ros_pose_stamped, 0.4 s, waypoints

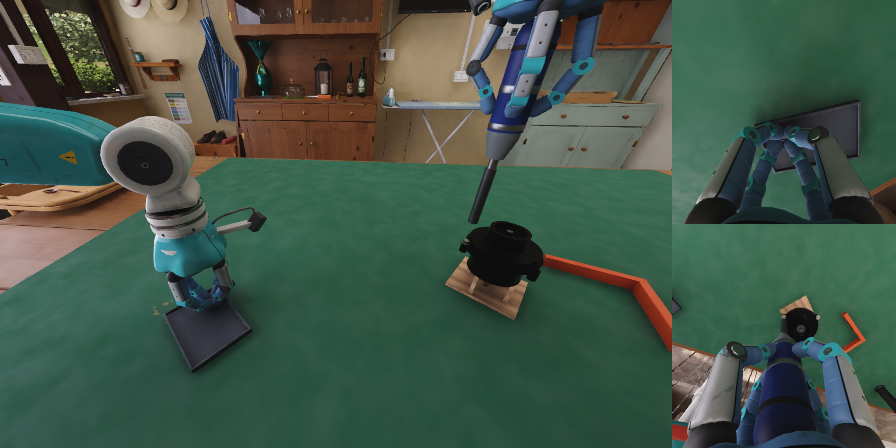R 463 -196 274, -1 -1 -100, -46 -89 2, 27, tips 0 -20 122, 21 0 122, 0 20 123, -21 0 122. L 415 190 18, 0 0 -100, -24 -97 0, 5, tips 0 9 123, 9 0 123, 0 -10 123, -10 0 124. Base. Head 0 32. Camera 167 0 301, 85 0 -53, 0 -100 0
right_pose: {position: {x: 0.4633, y: -0.1955, z: 0.2741}, orientation: {x: 0.971, y: -0.237, z: -0.005, w: 0.007}}
right_gripper: {position: 0.0273}
right_thumb: {thumb_x: 0.0000, thumb_y: -0.0204, thumb_z: 0.1220}
right_index: {index_x: 0.0207, index_y: 0.0000, index_z: 0.1217}
right_middle: {middle_x: 0.0000, middle_y: 0.0202, middle_z: 0.1226}
right_ring: {ring_x: -0.0209, ring_y: 0.0000, ring_z: 0.1217}
left_pose: {position: {x: 0.4153, y: 0.1896, z: 0.0179}, orientation: {x: -0.992, y: 0.123, z: 0.001, w: 0.002}}
left_gripper: {position: 0.0055}
left_thumb: {thumb_x: 0.0000, thumb_y: 0.0093, thumb_z: 0.1234}
left_index: {index_x: 0.0091, index_y: 0.0000, index_z: 0.1229}
left_middle: {middle_x: 0.0000, middle_y: -0.0096, middle_z: 0.1232}
left_ring: {ring_x: -0.0096, ring_y: 0.0000, ring_z: 0.1235}
base: {forward: 0.0000, left: 0.0000, turn_left: 0.000}
head: {pan: 0.003, tilt: 0.552}

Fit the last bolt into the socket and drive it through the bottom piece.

right_pose: {position: {x: 0.4632, y: -0.1955, z: 0.2752}, orientation: {x: 0.972, y: -0.237, z: -0.005, w: 0.008}}
right_gripper: {position: 0.0127}
right_thumb: {thumb_x: 0.0000, thumb_y: 0.0075, thumb_z: 0.1041}
right_index: {index_x: -0.0193, index_y: 0.0050, index_z: 0.0877}
right_middle: {middle_x: -0.0010, middle_y: -0.0228, middle_z: 0.0841}
right_ring: {ring_x: 0.0201, ring_y: 0.0050, ring_z: 0.0867}
left_pose: {position: {x: 0.4021, y: 0.1857, z: 0.0173}, orientation: {x: -0.931, y: 0.365, z: 0.001, w: 0.002}}
left_gripper: {position: 0.0000}
left_thumb: {thumb_x: 0.0000, thumb_y: 0.0047, thumb_z: 0.1210}
left_index: {index_x: 0.0030, index_y: 0.0000, index_z: 0.1199}
left_middle: {middle_x: 0.0000, middle_y: -0.0026, middle_z: 0.1194}
left_ring: {ring_x: -0.0022, ring_y: 0.0000, ring_z: 0.1196}
base: {forward: 0.0002, left: 0.0000, turn_left: 0.000}
